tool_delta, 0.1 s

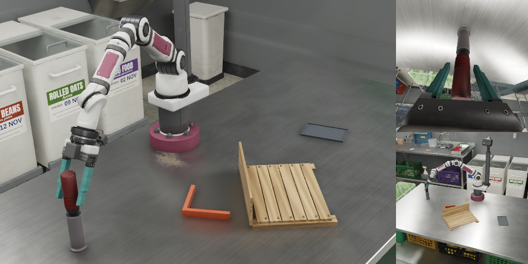R -337 797 1226, -25 87 -41, 85 0 -53, 58. Camera 952, -1 45 89, 100 3 0

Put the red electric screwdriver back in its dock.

R500500478
